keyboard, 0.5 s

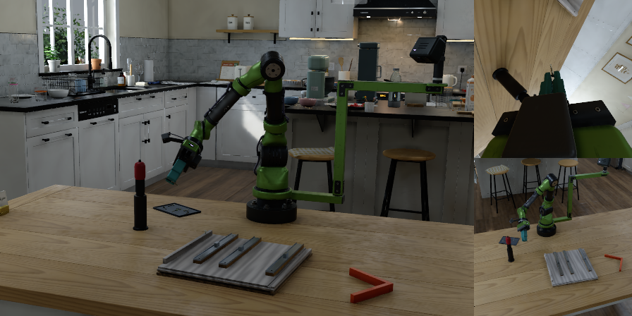R -189 395 1812, -37 57 -73, 30 -67 -68, 6. Camera 1327, 0 18 98, 100 -2 0

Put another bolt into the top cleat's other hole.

> d19 f13 s93 k7 q22 j19 x6
